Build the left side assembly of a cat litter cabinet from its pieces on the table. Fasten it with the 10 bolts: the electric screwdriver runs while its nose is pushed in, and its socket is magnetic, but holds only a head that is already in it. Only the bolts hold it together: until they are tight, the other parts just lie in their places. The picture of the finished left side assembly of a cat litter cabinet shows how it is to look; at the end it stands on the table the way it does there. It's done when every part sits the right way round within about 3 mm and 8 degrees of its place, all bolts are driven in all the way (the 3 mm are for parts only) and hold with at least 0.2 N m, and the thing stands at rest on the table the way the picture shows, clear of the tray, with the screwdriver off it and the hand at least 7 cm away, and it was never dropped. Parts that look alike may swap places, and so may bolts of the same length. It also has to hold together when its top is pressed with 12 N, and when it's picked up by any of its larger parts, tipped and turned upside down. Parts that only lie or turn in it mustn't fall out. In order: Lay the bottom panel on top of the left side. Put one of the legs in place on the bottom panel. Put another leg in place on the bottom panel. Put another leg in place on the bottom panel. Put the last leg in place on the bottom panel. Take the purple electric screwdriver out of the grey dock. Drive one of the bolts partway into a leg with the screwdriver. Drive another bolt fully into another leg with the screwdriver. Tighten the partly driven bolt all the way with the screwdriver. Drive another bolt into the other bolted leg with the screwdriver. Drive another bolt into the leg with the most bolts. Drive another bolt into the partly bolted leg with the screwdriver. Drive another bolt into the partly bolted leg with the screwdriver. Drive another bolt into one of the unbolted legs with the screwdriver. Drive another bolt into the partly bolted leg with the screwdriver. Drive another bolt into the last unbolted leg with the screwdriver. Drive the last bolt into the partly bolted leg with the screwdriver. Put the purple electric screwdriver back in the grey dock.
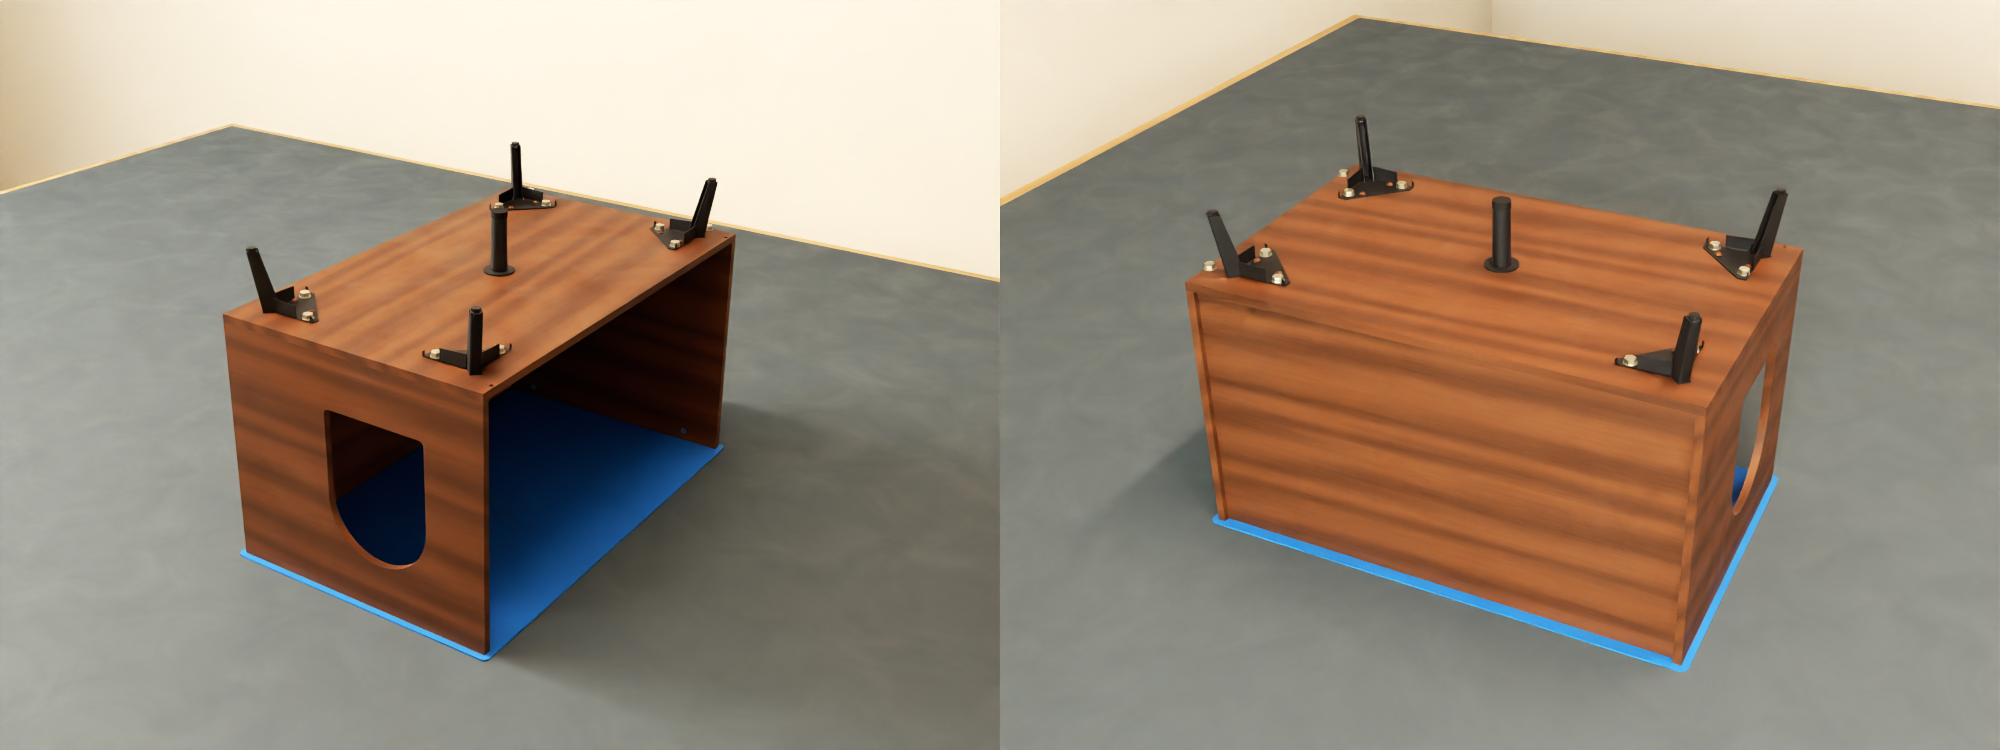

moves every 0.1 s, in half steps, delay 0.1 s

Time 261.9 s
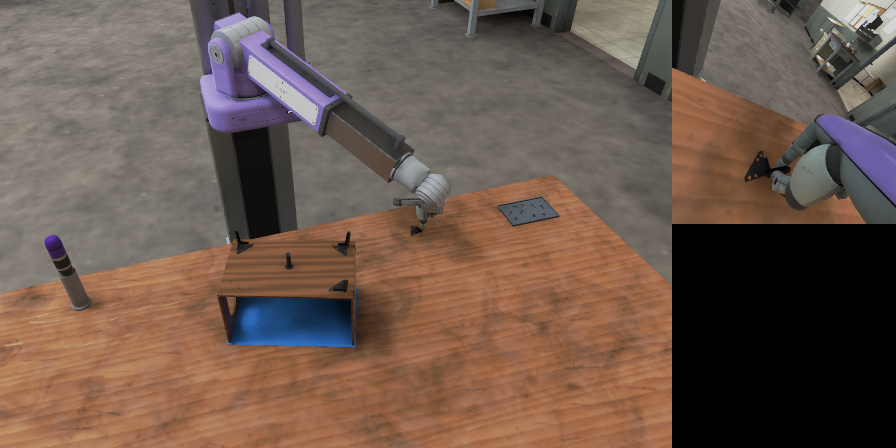C539 R556747550500600500515500599000t516540620i517557621m507533570r492528564l483531557e536688537

R489462487498506500500
R481464473498512500500
R470468460496518502500i502490497
R461468446494524502500
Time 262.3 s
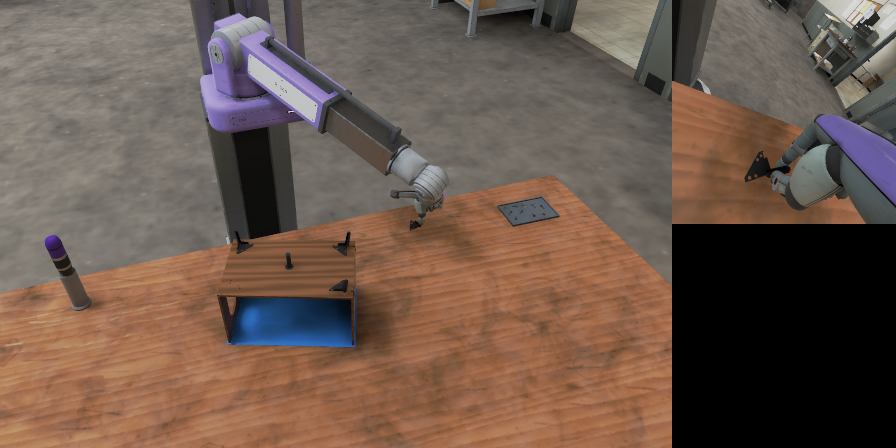C539 R553739546500600499521501598000t516540620i517557621m507533570r492528564l483531557e531681534

R454466436494528502500
R450464429494530502500
R448462427492532502500
R448460429492534500500
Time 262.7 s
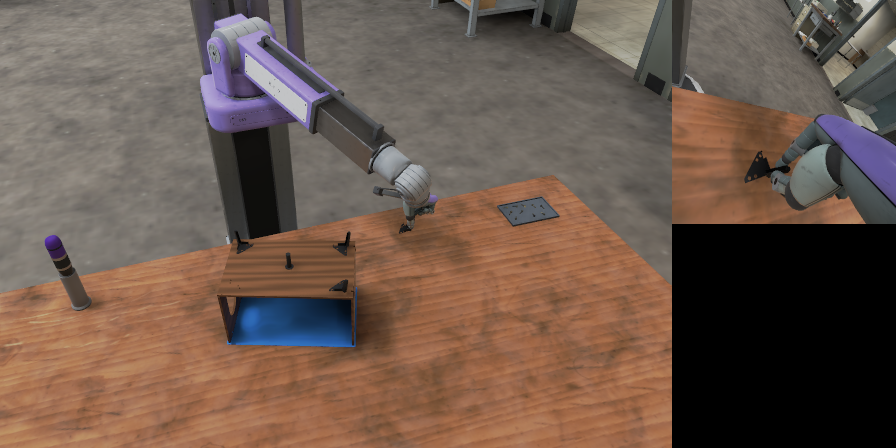C539 R544732532498600495540505592000t516541620i517557621m507533570r492528564l483531557e519674525

R448460431492536500500
R452460431492536500500
R456458432492536500500
R462454434492534498500
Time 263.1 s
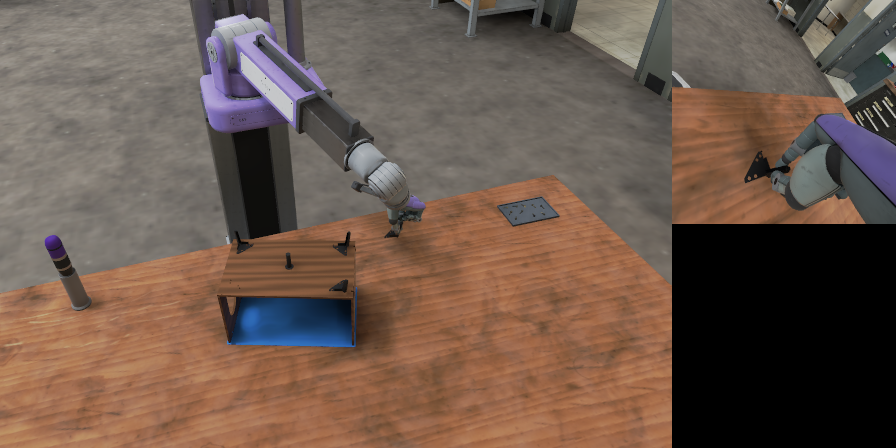C539 R534725517496600491562510578000t516541620i517557621m507533570r492528564l483531557e506666517

R466454434492534496500
R470454436492536496500
R472452435492536494500
R473452439494536494500
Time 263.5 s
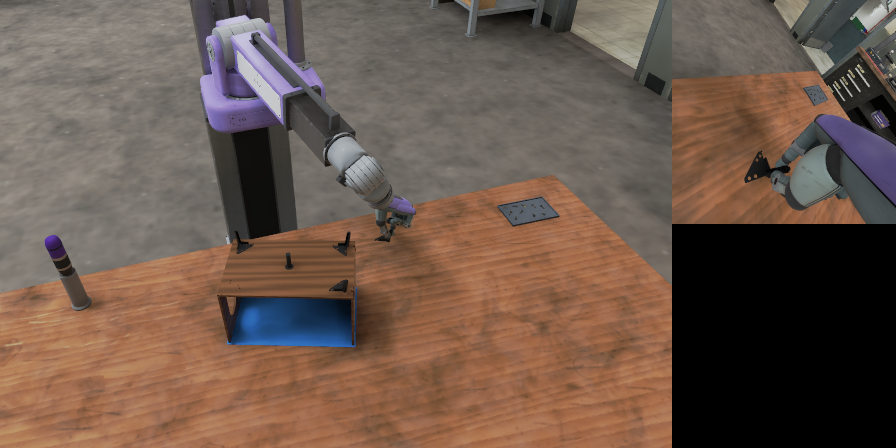C539 R527715503495599487580512559000t516541620i517557621m507533570r492528564l483531557e496658511

R473456441494534494500
R471458442494536492500
R467462442496536492500
R459470442498536494500
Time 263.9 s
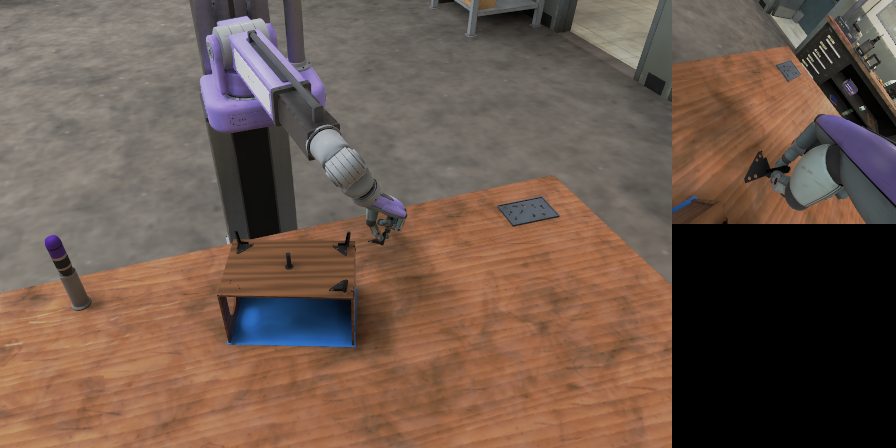C539 R523707492496599485591510540000t516541620i517557621m507533570r492528564l483531557e490653508

R453476442498536494500
R445484445498536496500t502510496
R437488447500536496500
R429494450502536496500
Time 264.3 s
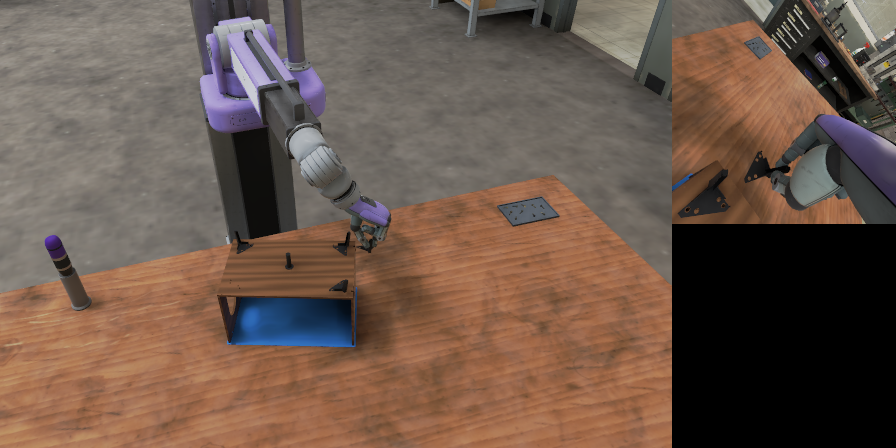C539 R512702479495599486599506512000t516541620i517557621m507533570r492528564l483531557e477650502

R425496454502536496500
R422498460502536498500
R418500462502536498500
R414500465502536498500
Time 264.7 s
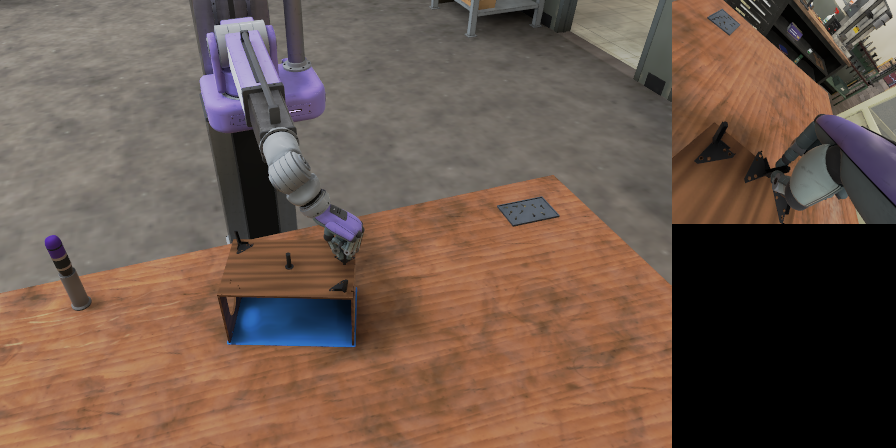C539 R497702469495599489599504486000t516541620i517557621m507533570r492528564l483531557e463650499

R410500467500536498500i501490497
R404498469500536498500
R405494475500534498500
R399490479500534498500
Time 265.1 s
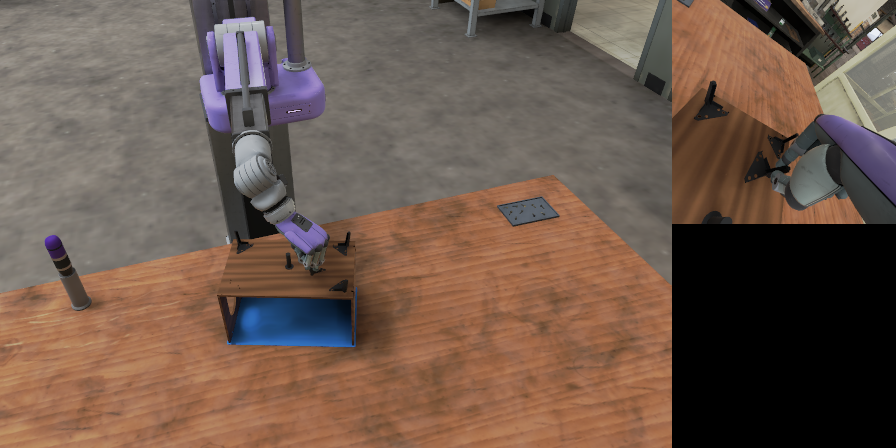C539 R478702462494599492592502461000t516541620i517557621m507533570r492528564l483531557e448650499

R397490484500534498500
R397490488500534498500
R399492491500534500500
R406492497500530500500
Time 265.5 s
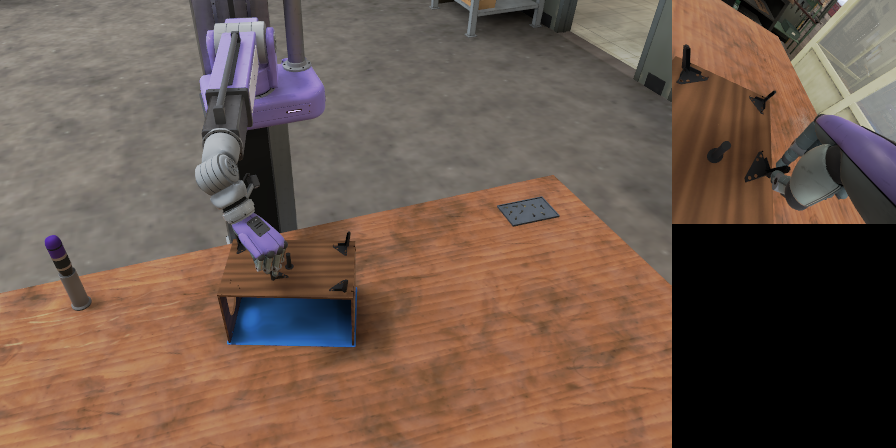C539 R457700459495600493580500440000t516541620i517557621m507533570r492528564l483531557e433649502

R414494501500528500500
R428496502500522500500
R442500503500518500500
R462508504500512500500
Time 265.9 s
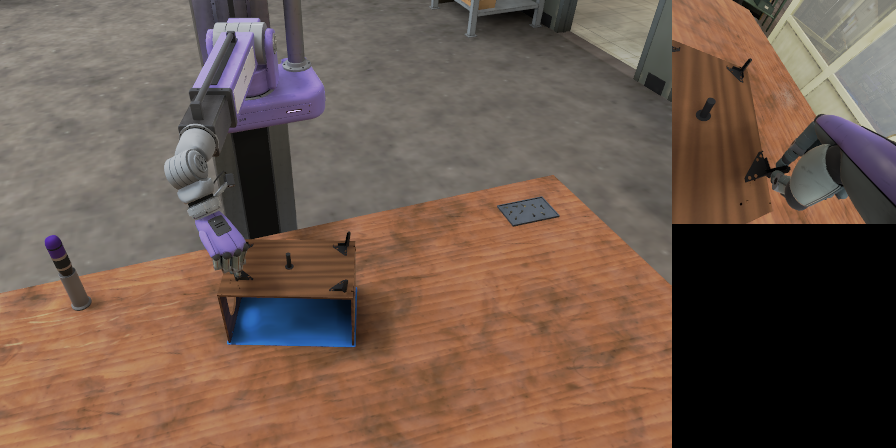C539 R441700459494600495567500426000t516541620i517557621m507533570r492528564l483531557e423649505

R478518505498508500500
R490522503
R496518500
R500510500
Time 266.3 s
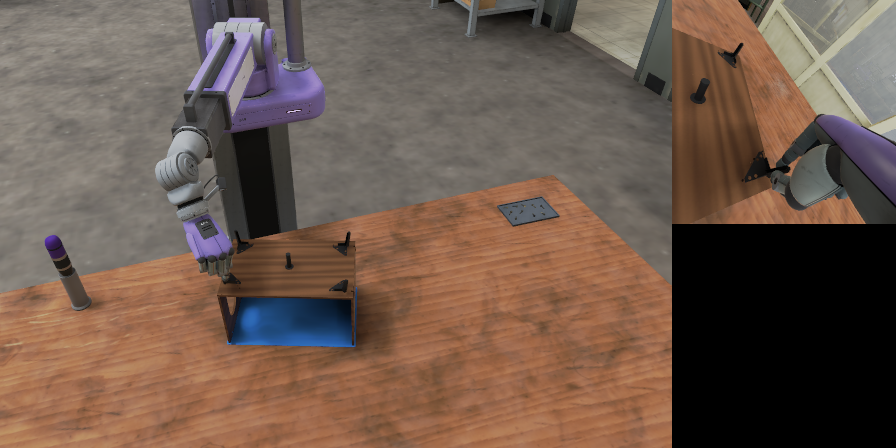C539 R436704459494600494564499423000t516541620i517557621m507533570r492528564l483531557e421652506

hold
R500500502
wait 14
Rt502511496
hold
hold
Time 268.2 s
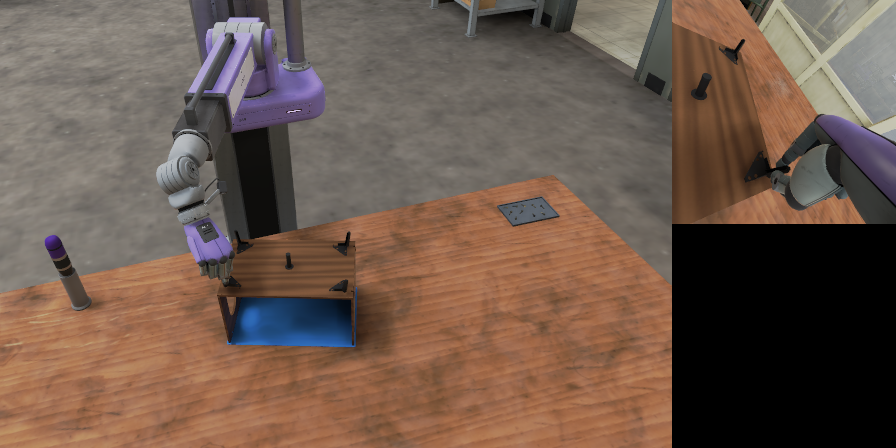C539 R437705459494600494564499423000t516541621i517557621m507533570r492528564l483531557e421653506

hold
hold
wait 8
R498502502502498496500
R498504502502496496500
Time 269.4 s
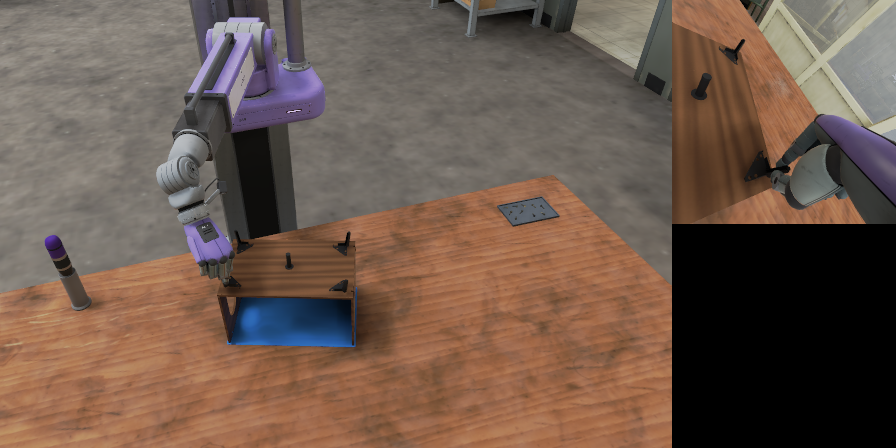C539 R437705459495600495564499423000t516541621i517557621m507533570r492528564l483531557e421653506

R500504502
R500504502
R500502500500500498500
hold
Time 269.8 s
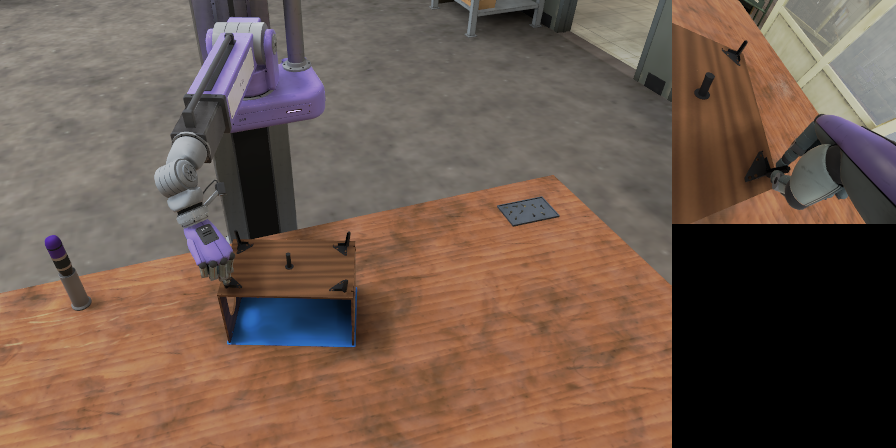C539 R437706459496600495565498424000t516541621i517557621m507533570r492528564l483531557e420654506

hold
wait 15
Rt501511495
hold
hold
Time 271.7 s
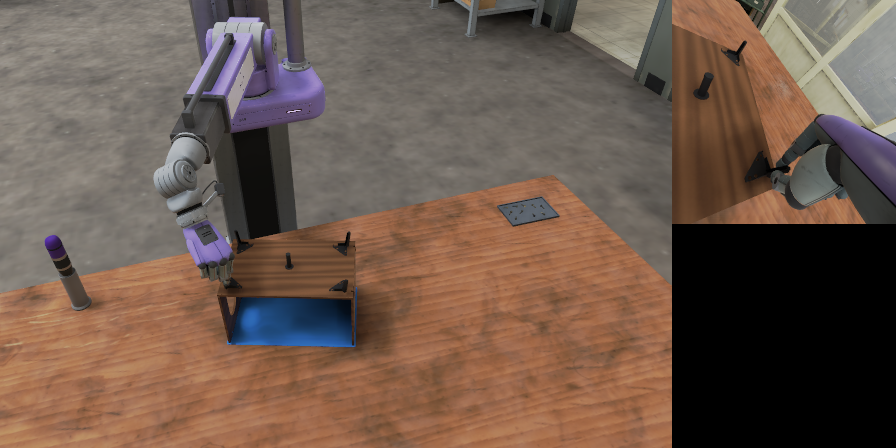C539 R437706459497600495565498424000t516541621i517557621m507533570r492528564l483531557e420654506

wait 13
R500500504
hold
R498502504
R498504502
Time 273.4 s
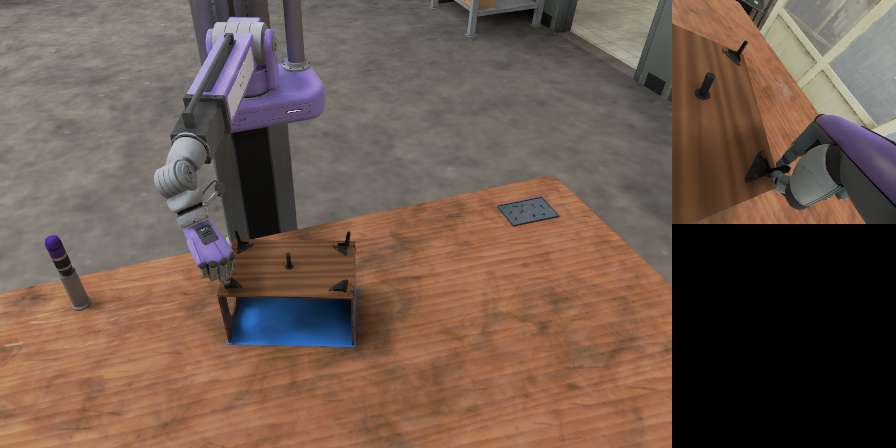C539 R437706459497600495565498424000t515541621i517557621m507533570r492528564l483531557e420655506

hold
hold
hold
hold
Rt502510495
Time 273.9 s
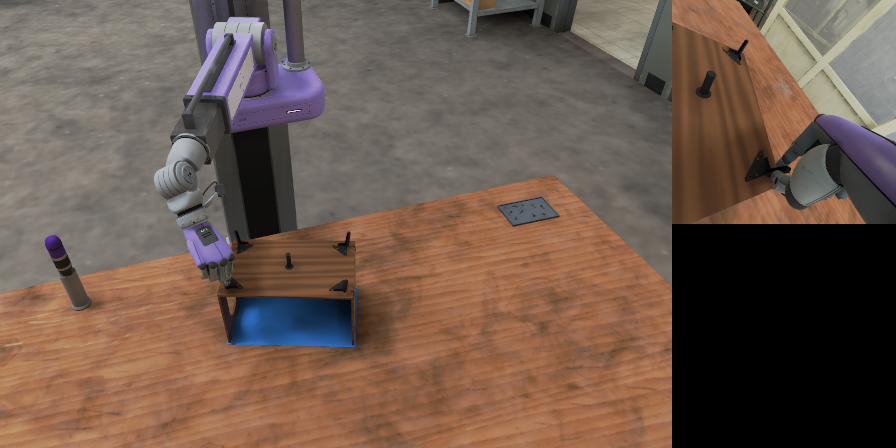C539 R437707459497600495565498424000t515541621i517557621m507533570r492528564l483531557e420655506

hold
hold
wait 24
Rt502508497i501493498
R500498502t500503499i500498499r500500499
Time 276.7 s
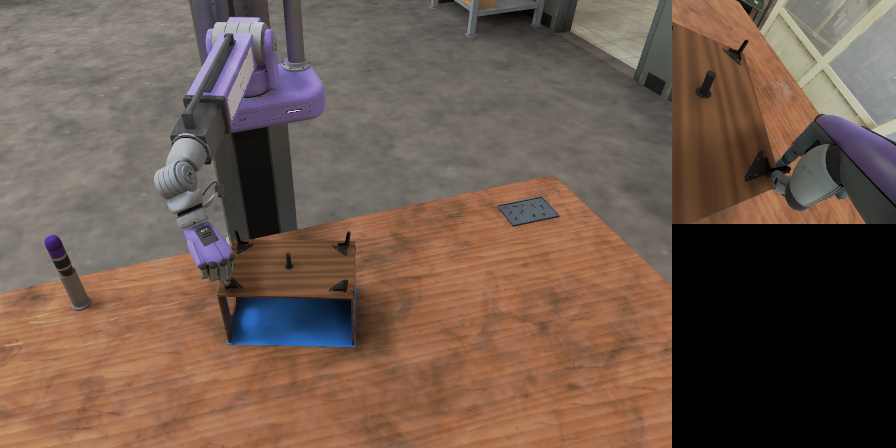C539 R437707459497600495565498424000t516541620i517557621m507533570r492528564l483531557e420655506

Rt500499500i500501500r500501500l501500500
Rr499500500l499500500
R500498502t500499500r500500499l499500500
Rt500499500i500501501r500500499l500500501
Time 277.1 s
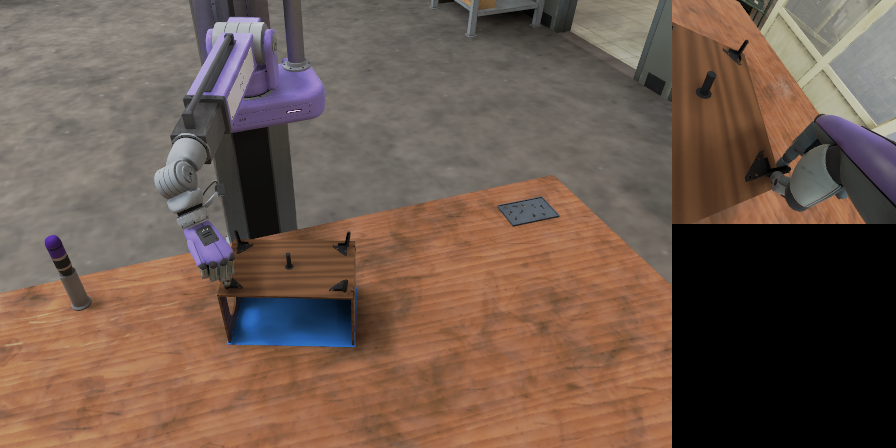C539 R437707460497600495565498424000t515539620i516559621m507533570r492529564l483531556e420655506

Rt500497500i499503501l501500500
Rt500492500i499507501m500500504r500500503l501500502
Rt500492501m500501505r500499506l500500508
Rm500502511r499501509l500500506
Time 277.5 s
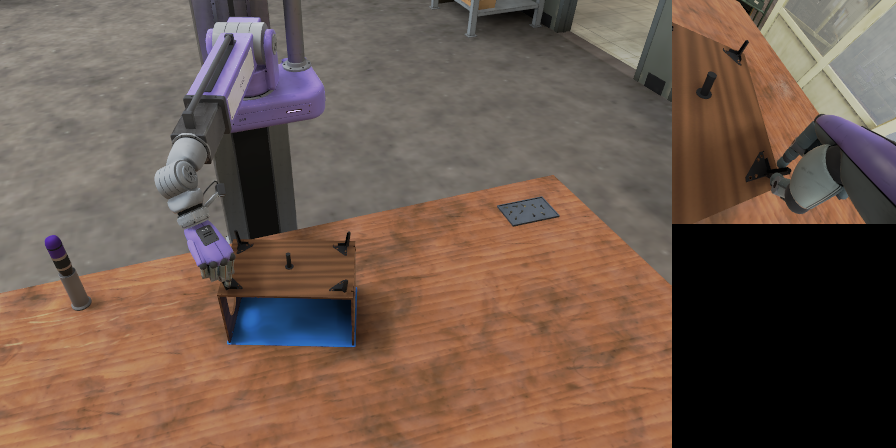C539 R437707460497600495565498424000t515535621i516563622m507533572r492529565l483531557e420655506

Rt500496501m500501506r499501506l500501509
Rm500500508r499501504l500501506
Rm499502507r500501503l500501505
Rr500501503l500502504
